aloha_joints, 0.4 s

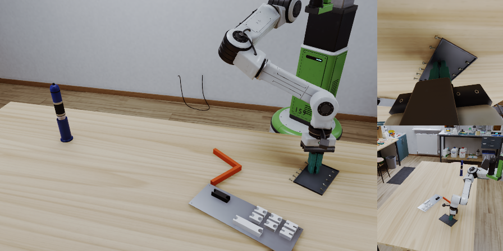R joints -6 82 -117 110 61 -65 -102, 643 409 17, 12 13 -99, -73 68 0, 7. Torso joints 390. Base. Camera 1517 776 721, -56 -64 -53, -75 66 0
[-0.097, 1.431, -2.046, 1.923, 1.071, -1.142, -1.778, 0.07, 0.390, 0.000, 0.000, 0.000]

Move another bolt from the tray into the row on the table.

[-0.094, 1.440, -2.037, 1.932, 1.082, -1.149, -1.778, 0.03, 0.390, 0.000, 0.000, 0.000]
